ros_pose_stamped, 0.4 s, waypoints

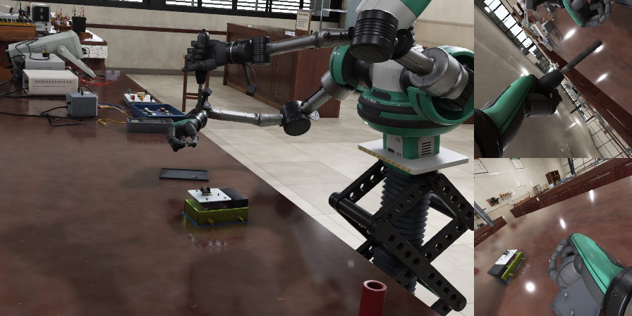R 594 -238 101, -1 89 -46, 100 4 7, 0, tips 18 40 106, 19 53 108, 7 44 67, -10 42 59, -21 40 54. L 653 -155 359, 99 -8 -10, 9 98 15, 0, tips 35 -64 103, 20 -39 66, 5 -38 66, -9 -34 62, -22 -32 59. Base. Camera 1105 1400 540, -37 -89 -26, -93 36 8
right_pose: {position: {x: 0.5941, y: -0.2378, z: 0.1014}, orientation: {x: -0.576, y: -0.629, z: -0.382, w: 0.354}}
right_gripper: {position: 0.0000}
right_thumb: {thumb_x: 0.0181, thumb_y: 0.0404, thumb_z: 0.1064}
right_index: {index_x: 0.0190, index_y: 0.0525, index_z: 0.1078}
right_middle: {middle_x: 0.0069, middle_y: 0.0441, middle_z: 0.0669}
right_ring: {ring_x: -0.0100, ring_y: 0.0418, ring_z: 0.0594}
right_little: {little_x: -0.0215, little_y: 0.0404, little_z: 0.0543}
left_pose: {position: {x: 0.6526, y: -0.1547, z: 0.3593}, orientation: {x: 0.084, y: 0.738, z: 0.024, w: 0.669}}
left_gripper: {position: 0.0000}
left_thumb: {thumb_x: 0.0349, thumb_y: -0.0645, thumb_z: 0.1026}
left_index: {index_x: 0.0202, index_y: -0.0392, index_z: 0.0659}
left_middle: {middle_x: 0.0051, middle_y: -0.0378, middle_z: 0.0662}
left_ring: {ring_x: -0.0091, ring_y: -0.0339, ring_z: 0.0618}
left_little: {little_x: -0.0220, little_y: -0.0323, little_z: 0.0587}
base: {forward: 0.0000, left: 0.0000, turn_left: 0.000}

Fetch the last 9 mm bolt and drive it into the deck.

right_pose: {position: {x: 0.5983, y: -0.2580, z: 0.0762}, orientation: {x: -0.594, y: -0.700, z: -0.275, w: 0.284}}
right_thumb: {thumb_x: 0.0184, thumb_y: 0.0435, thumb_z: 0.1045}
right_index: {index_x: 0.0193, index_y: 0.0497, index_z: 0.1061}
right_middle: {middle_x: 0.0068, middle_y: 0.0442, middle_z: 0.0663}
right_ring: {ring_x: -0.0100, ring_y: 0.0418, ring_z: 0.0598}
right_little: {little_x: -0.0216, little_y: 0.0404, little_z: 0.0545}
left_pose: {position: {x: 0.6520, y: -0.1546, z: 0.3600}, orientation: {x: 0.084, y: 0.740, z: 0.023, w: 0.667}}
left_thumb: {thumb_x: 0.0344, thumb_y: -0.0654, thumb_z: 0.1021}
left_index: {index_x: 0.0204, index_y: -0.0457, index_z: 0.0582}
left_middle: {middle_x: 0.0055, middle_y: -0.0457, middle_z: 0.0599}
left_ring: {ring_x: -0.0103, ring_y: -0.0418, ring_z: 0.0547}
left_little: {little_x: -0.0230, little_y: -0.0413, little_z: 0.0477}
base: {forward: -0.0001, left: 0.0000, turn_left: 0.000}
